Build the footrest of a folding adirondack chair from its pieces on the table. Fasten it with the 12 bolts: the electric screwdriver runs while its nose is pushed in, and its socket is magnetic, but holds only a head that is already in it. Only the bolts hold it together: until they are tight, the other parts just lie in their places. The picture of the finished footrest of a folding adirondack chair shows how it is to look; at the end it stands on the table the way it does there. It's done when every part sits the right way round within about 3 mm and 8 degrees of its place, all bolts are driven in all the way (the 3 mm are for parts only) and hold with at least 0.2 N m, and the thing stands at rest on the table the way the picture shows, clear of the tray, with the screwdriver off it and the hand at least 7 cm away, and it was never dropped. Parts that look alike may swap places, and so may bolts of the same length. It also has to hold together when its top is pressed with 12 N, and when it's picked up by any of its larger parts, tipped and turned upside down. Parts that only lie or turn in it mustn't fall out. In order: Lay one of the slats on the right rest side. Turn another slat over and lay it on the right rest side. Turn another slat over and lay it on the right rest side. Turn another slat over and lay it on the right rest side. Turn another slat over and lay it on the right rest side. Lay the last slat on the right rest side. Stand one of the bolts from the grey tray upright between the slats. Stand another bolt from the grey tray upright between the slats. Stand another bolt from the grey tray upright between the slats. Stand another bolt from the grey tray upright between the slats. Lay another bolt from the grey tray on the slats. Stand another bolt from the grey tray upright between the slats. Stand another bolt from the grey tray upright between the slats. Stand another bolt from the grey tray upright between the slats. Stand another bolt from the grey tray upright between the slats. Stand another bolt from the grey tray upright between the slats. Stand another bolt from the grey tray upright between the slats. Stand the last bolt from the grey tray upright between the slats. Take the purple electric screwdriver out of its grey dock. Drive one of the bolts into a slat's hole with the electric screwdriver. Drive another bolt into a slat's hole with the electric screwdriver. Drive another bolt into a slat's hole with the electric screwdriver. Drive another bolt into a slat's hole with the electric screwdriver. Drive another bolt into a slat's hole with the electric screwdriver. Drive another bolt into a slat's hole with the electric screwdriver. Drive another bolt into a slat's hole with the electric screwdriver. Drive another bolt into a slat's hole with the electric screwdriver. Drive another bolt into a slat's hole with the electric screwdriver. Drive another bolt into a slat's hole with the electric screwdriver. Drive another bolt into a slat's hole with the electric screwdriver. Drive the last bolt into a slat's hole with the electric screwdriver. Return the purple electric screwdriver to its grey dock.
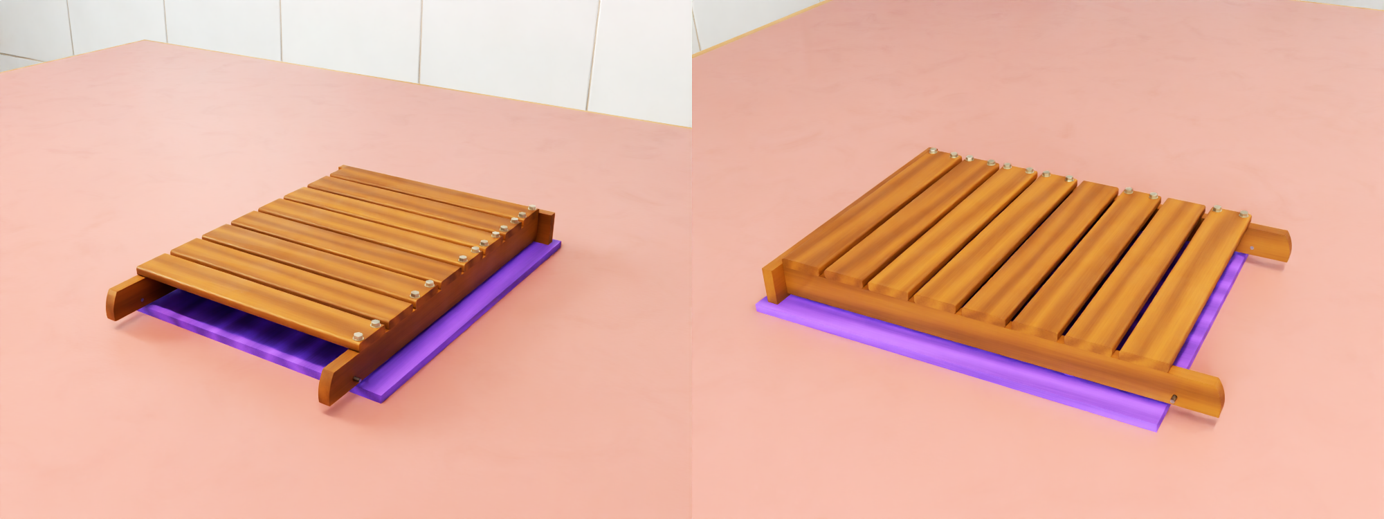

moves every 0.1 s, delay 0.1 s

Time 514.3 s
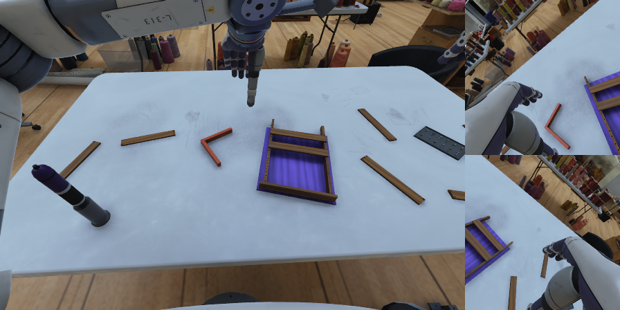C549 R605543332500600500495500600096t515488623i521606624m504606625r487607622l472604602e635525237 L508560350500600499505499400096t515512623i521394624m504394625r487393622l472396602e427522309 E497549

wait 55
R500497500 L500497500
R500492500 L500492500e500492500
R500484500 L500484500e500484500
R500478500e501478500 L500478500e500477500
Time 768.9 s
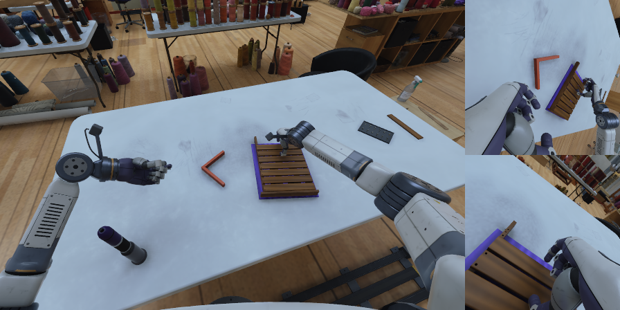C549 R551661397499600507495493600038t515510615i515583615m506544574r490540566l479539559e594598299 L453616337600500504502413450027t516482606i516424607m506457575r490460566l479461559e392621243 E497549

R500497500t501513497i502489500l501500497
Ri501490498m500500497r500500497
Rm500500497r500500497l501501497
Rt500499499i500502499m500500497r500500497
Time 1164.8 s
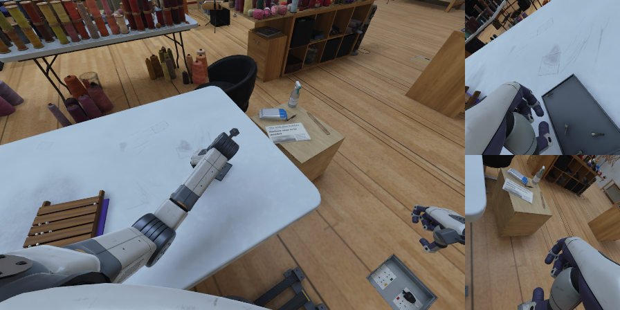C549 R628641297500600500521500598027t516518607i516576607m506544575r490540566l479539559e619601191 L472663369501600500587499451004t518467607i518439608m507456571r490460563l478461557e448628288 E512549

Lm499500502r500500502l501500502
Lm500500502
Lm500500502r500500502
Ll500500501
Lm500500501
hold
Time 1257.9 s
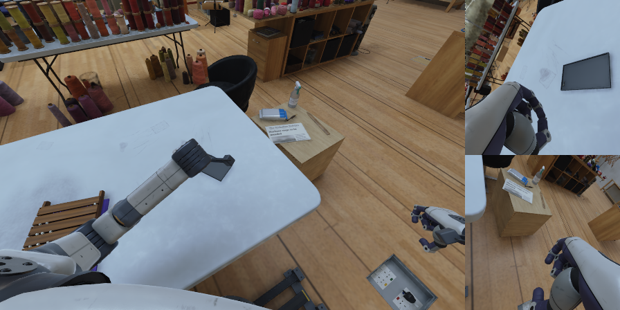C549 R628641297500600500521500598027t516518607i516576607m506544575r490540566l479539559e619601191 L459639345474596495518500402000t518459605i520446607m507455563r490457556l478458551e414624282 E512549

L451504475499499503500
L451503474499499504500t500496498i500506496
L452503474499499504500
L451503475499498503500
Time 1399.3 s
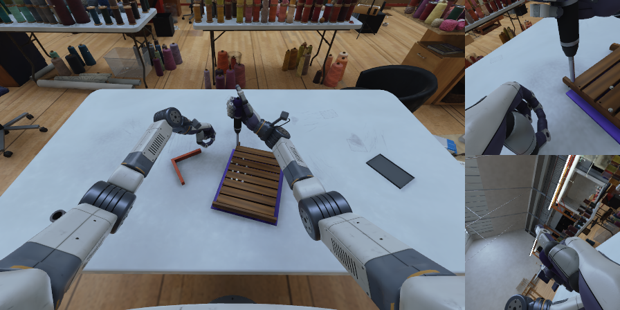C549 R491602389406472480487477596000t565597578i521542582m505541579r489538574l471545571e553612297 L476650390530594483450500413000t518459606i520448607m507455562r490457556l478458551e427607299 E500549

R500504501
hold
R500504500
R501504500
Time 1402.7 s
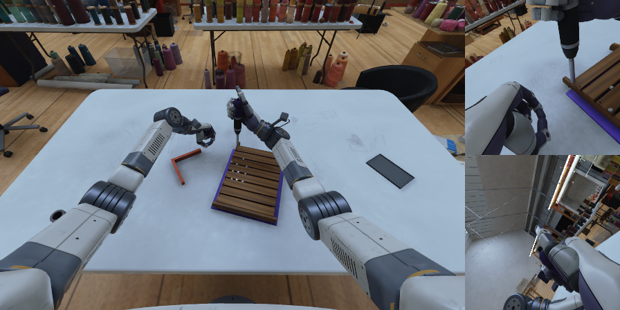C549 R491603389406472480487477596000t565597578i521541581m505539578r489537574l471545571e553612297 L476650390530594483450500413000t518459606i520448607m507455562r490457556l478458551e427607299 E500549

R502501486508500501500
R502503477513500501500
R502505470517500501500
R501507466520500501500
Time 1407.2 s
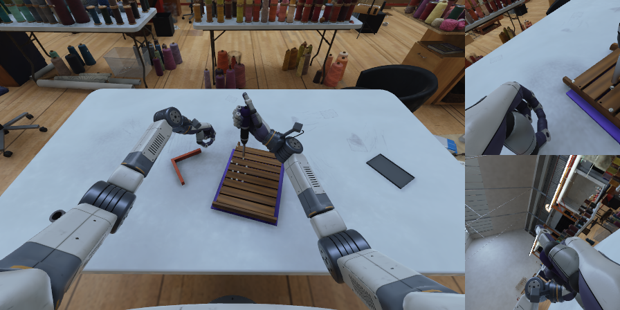C549 R496599371406473481487476596000t565597578i521540581m505539578r489537574l471545571e564626278 L476650390530594483450500413000t518459606i520448607m507455562r490457556l478458551e427607299 E500549

R499507499
R499505499
R500504500
R500505500
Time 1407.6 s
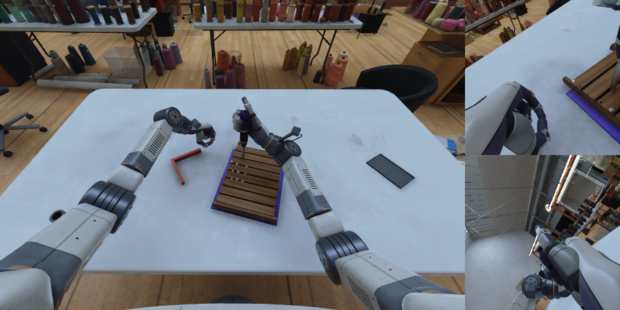C549 R496602370406473481487476596000t565597578i521540581m505539578r489537574l471545571e563627278 L476650390530594483450500413000t518459606i520448607m507455562r490457556l478458551e427607299 E500549

R501506500
R501507501
hold
hold
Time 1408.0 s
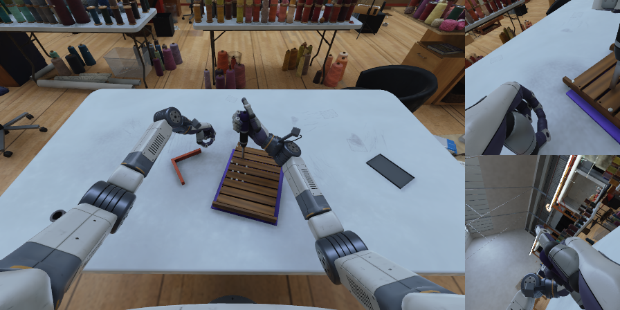C549 R496603371406474480487476596000t565597578i521540581m505539578r489537574l471545571e563627278 L476650390530594483450500413000t518459606i520448607m507455562r490457556l478458551e427607299 E500549

R501502501
R501499500
R501495500
R501492500
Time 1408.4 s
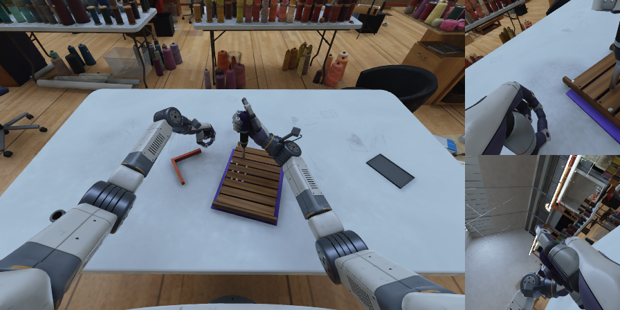C549 R496603371405474480487476596000t565597578i521540581m505539578r489537574l471545571e564627278 L476650390530594483450500413000t518459606i520448607m507455562r490457556l478458551e427607299 E500549

R499487502
R498484503
R494486510e499492512
R490493518
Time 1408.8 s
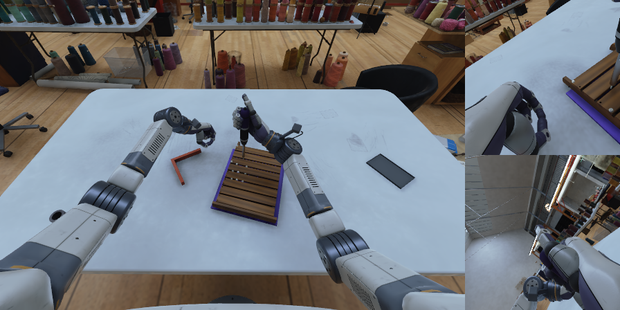C549 R496599371406473480487476596000t565597578i521540581m505539578r489537574l471545571e564626279 L476650390530594483450500413000t518459606i520448607m507455562r490457556l478458551e427607299 E500549

R487498523
R487500523
R490499519
R493500514
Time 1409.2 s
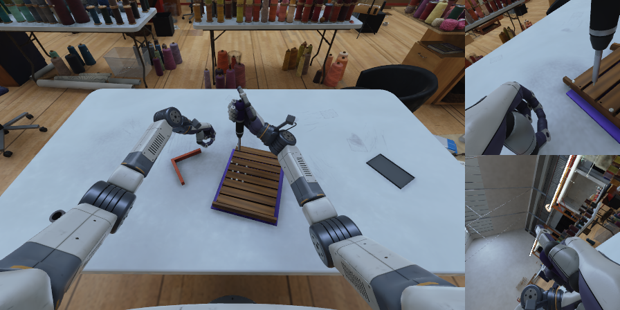C550 R492598379406473480487476596000t565597578i521540581m505539578r489537574l471545571e559621286 L476650390530594483450500413000t518459606i520448607m507455562r490457556l478458551e427607299 E500549

R496500509
R497500505
R498499503
hold
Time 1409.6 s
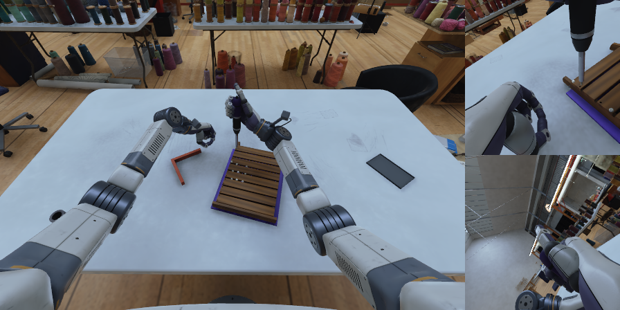C549 R490598384406473480487476596000t565597578i521540581m505539578r489537574l471545571e556618291 L476650390530594483450500413000t518459606i520448607m507455562r490457556l478458551e427607299 E500549

hold
hold
hold
hold
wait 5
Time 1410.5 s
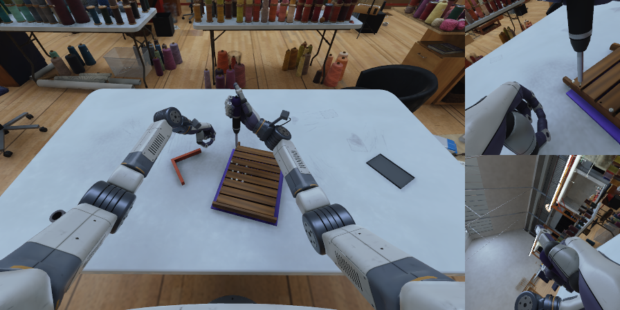C549 R490598384406473481487476596000t565597578i521540581m505539578r489537574l471545571e556618291 L476650390530594483450500413000t518459606i520448607m507455562r490457556l478458551e427607299 E500549

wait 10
R500501500
R500502500
R499503500
R499502500
R499502500
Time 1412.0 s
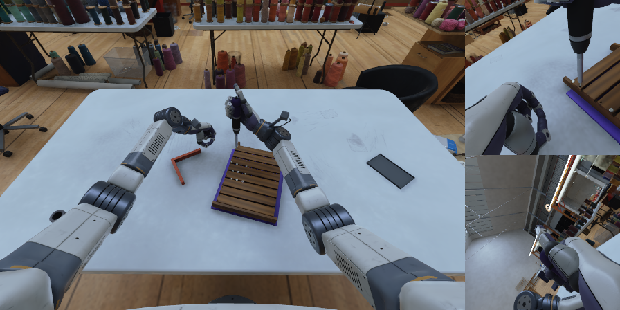C549 R489599384406473480487477596000t565597578i521540581m505539578r489537574l471545571e555617291 L476650390530594483450500413000t518459606i520448607m507455562r490457556l478458551e427607299 E500549

R500502500
R500503499
R500503499
hold
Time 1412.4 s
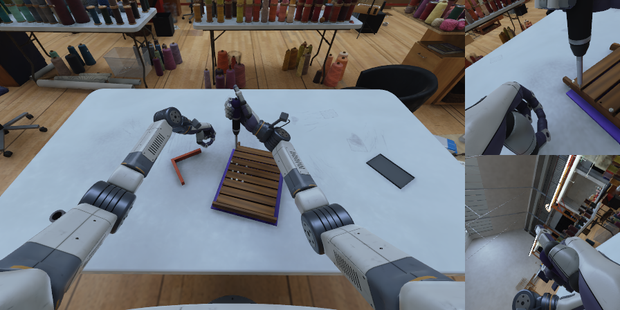C549 R489600384406473481487476596000t565597578i521540581m505539578r489537574l471545571e555617291 L476650390530594483450500413000t518459606i520448607m507455562r490457556l478458551e427607299 E500549

R500502500
R500502500
R500503500
R500502499
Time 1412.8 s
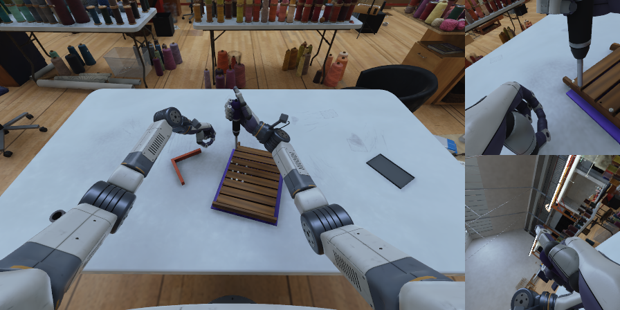C549 R489601384406473481487477596000t565597578i521540581m505539578r489537574l471545571e555618291 L476650390530594483450500413000t518459606i520448607m507455562r490457556l478458551e427607299 E500549

R500502499
R500499500
hold
hold
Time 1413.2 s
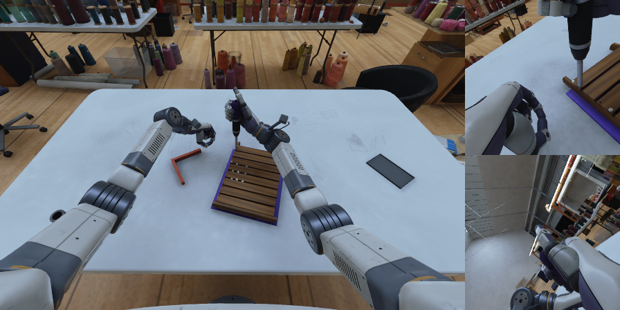C549 R489602384406473480487476596000t565597578i521540581m505539578r489537574l471545571e554618291 L476650390530594483450500413000t518459606i520448607m507455562r490457556l478458551e427607299 E500549

hold
hold
hold
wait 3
R500500499
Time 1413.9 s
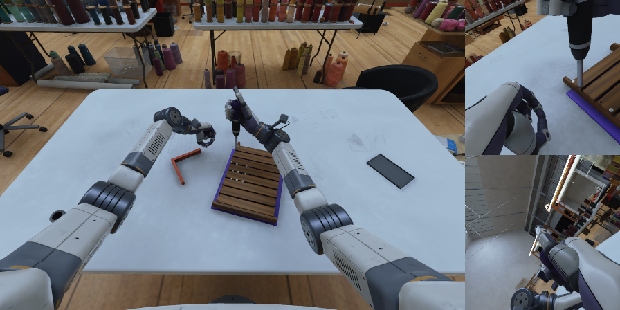C549 R489601384406473481487477596000t565597578i521540581m505539578r489537574l471545571e554617291 L476650390530594483450500413000t518459606i520448607m507455562r490457556l478458551e427607299 E500549

R499501499
R499502499
R499503499
R499504499
R499505499
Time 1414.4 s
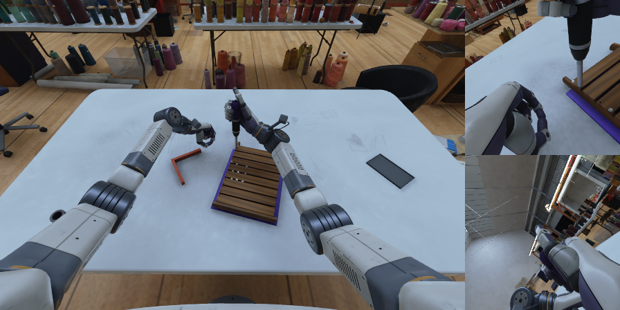C549 R489602384406474480487476596000t565597578i521540581m505539578r489537574l471545571e554618291 L476650390530594483450500413000t518459606i520448607m507455562r490457556l478458551e427607299 E500549

R499506500
hold
hold
R500504500
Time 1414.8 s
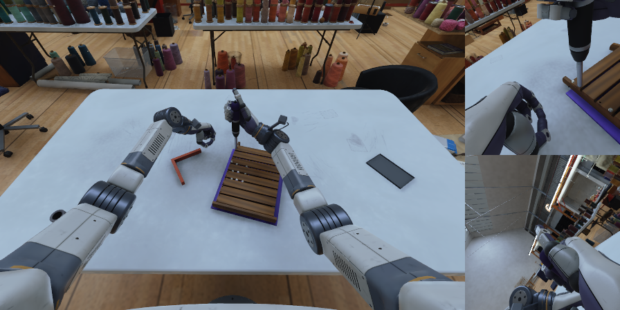C549 R489602384405474480486476596000t565597578i521540581m505539578r489537574l471545571e554618291 L476650390530594483450500413000t518459606i520448607m507455562r490457556l478458551e427607299 E500549

R500505500
hold
hold
hold
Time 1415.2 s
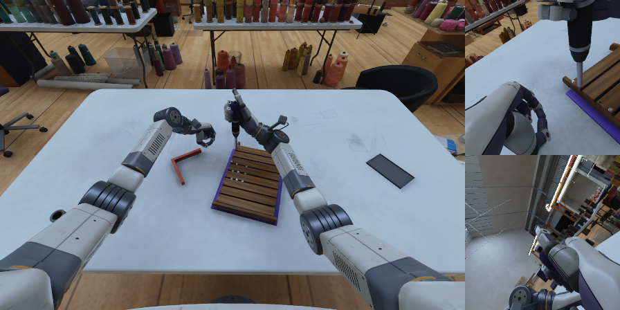C549 R489603383405475480486475596000t566596578i521540581m505539578r489537574l471545571e554618291 L476650390530594483450500413000t518459606i520448607m507455562r490457556l478458551e427607299 E500549

hold
R501505500
hold
Ri500499495
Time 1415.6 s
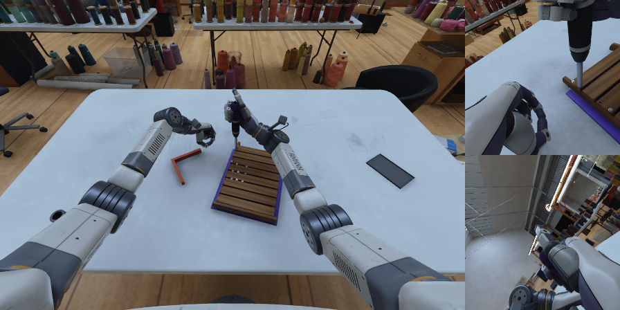C549 R489603383405475480486475596000t566596578i521540581m505539578r489537574l471545571e554618291 L476650390530594483450500413000t518459606i520448607m507455562r490457556l478458551e427607299 E500549

R500505501
hold
Rm500501493
hold
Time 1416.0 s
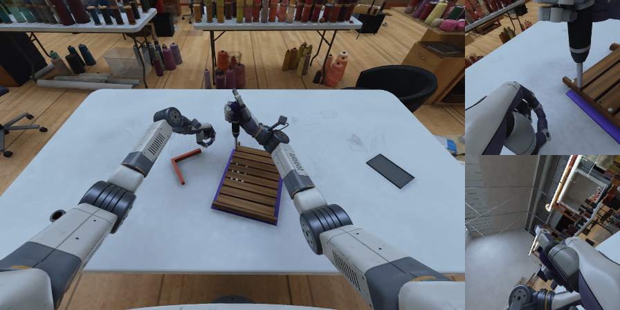C549 R489603384405474480486475596000t566596578i521540581m505539578r489537574l471545571e554618291 L476650390530594483450500413000t518459606i520448607m507455562r490457556l478458551e427607299 E500549

R501505501
hold
R500505500
R500505500
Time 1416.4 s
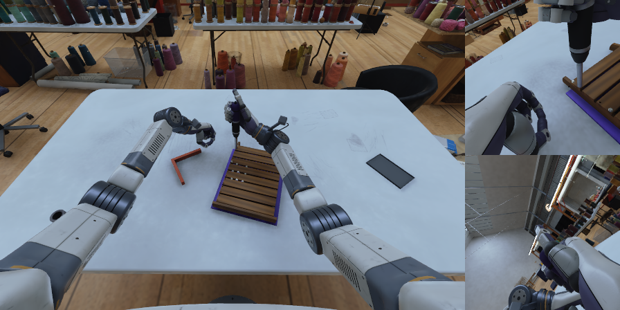C549 R489603384405474480486476596000t566596578i521540581m505539578r489537574l471545571e554618291 L476650390530594483450500413000t518459606i520448607m507455562r490457556l478458551e427607299 E500549

hold
hold
hold
hold
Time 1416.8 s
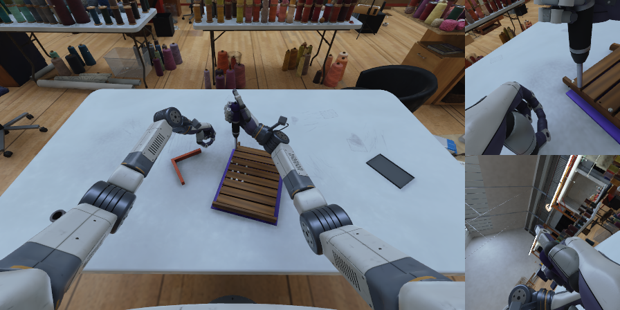C549 R489603383405475480486475596000t566596578i521540581m505539578r489537574l471545571e554618291 L476650390530594483450500413000t518459606i520448607m507455562r490457556l478458551e427607299 E500549

R500505501
hold
hold
hold
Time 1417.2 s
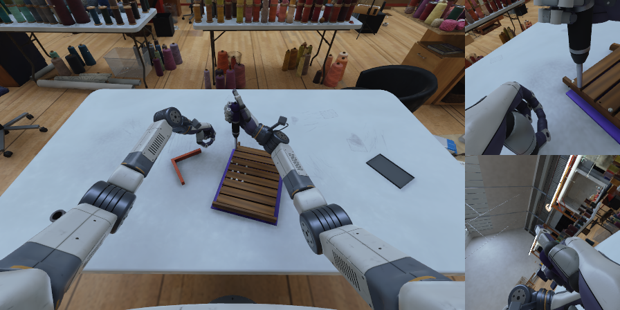C549 R489603384405474480486476596000t566596578i521540581m505539578r489537574l471545571e554618291 L476650390530594483450500413000t518459606i520448607m507455562r490457556l478458551e427607299 E500549

hold
R500505500
hold
hold
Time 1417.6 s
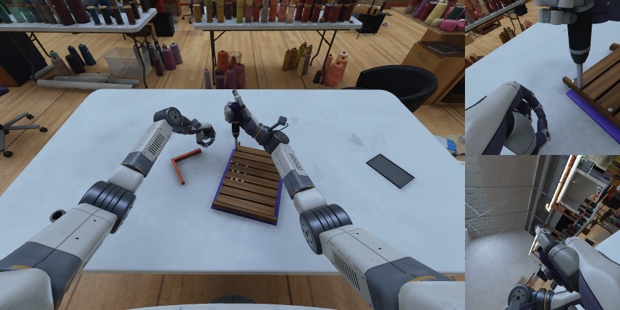C549 R489604384405475480486476596000t566596578i521540581m505539578r489537574l471545571e554618291 L476650390530594483450500413000t518459606i520448607m507455562r490457556l478458551e427607299 E500549

R500505501
hold
hold
R500505500
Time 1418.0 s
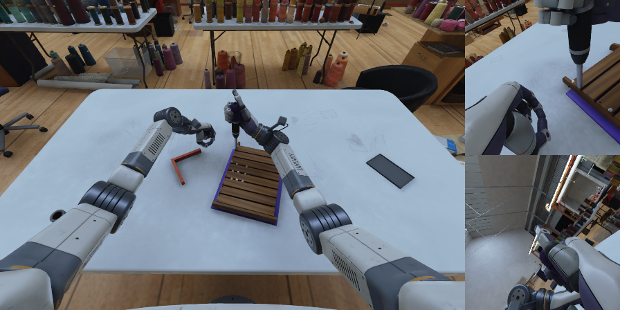C549 R489604384405475480486476596000t566596578i521540581m505539578r489537574l471545571e554617291 L476650390530594483450500413000t518459606i520448607m507455562r490457556l478458551e427607299 E500549

hold
hold
Rm500501493r500501494
Ri500499495
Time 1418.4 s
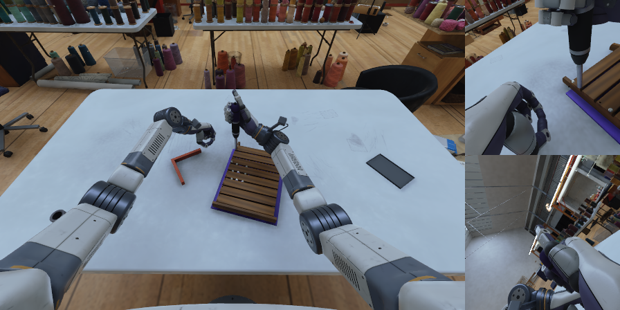C549 R489604384405475480486476596000t566597577i521540580m505539577r489536573l471545571e554617291 L476650390530594483450500413000t518459606i520448607m507455562r490457556l478458551e427607299 E500549

Rr500501493
hold
hold
hold
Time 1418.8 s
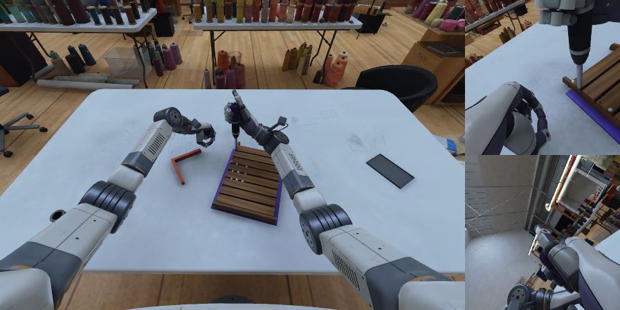C549 R489604384405475480486476596000t566596577i521539580m505538577r489536573l471545571e554618291 L476650390530594483450500413000t518459606i520448607m507455562r490457556l478458551e427607299 E500549

hold
hold
hold
hold
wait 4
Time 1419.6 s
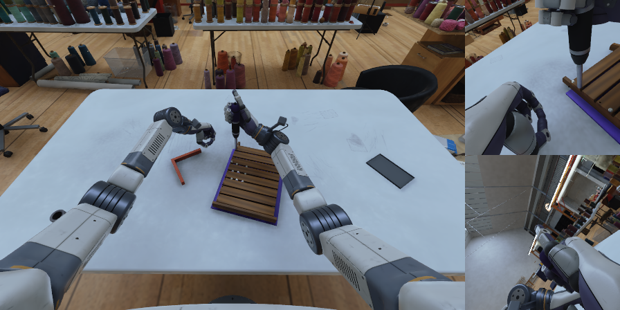C549 R489604384405475480486476596000t566596577i521539580m505538577r489536573l471545571e554618291 L476650390530594483450500413000t518459606i520448607m507455562r490457556l478458551e427607299 E500549

hold
hold
hold
hold
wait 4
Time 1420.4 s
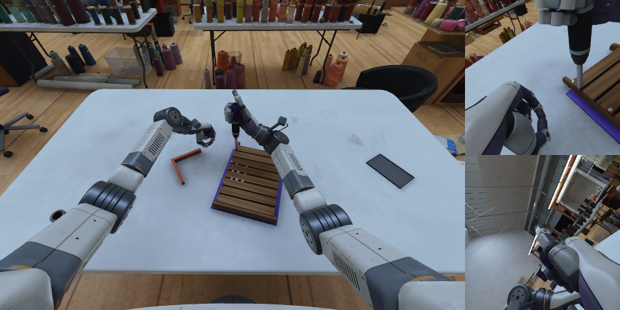C549 R489604384405475480486476596000t566596577i521539580m505538577r489536573l471545571e554618291 L476650390530594483450500413000t518459606i520448607m507455562r490457556l478458551e427607299 E500549

hold
hold
hold
hold
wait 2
